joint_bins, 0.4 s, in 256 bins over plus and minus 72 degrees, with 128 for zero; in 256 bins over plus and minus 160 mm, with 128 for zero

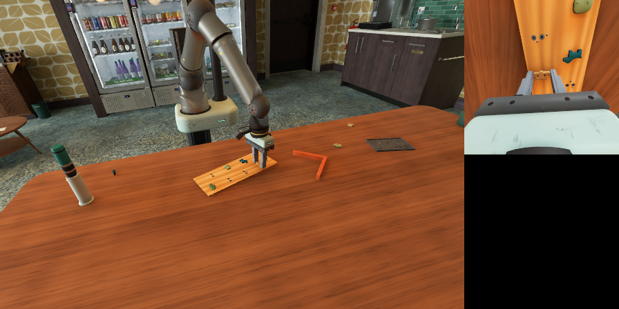R joints -11 42 15 105 -18 35 -74, 514 191 24, 0 0 -100, -94 -35 0, 35. Torso joints 474. Base. Camera 1217 -42 522, -84 15 -53, 23 97 -8

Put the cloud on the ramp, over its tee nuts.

128 129 128 128 128 127 128 74 128 128 128 128
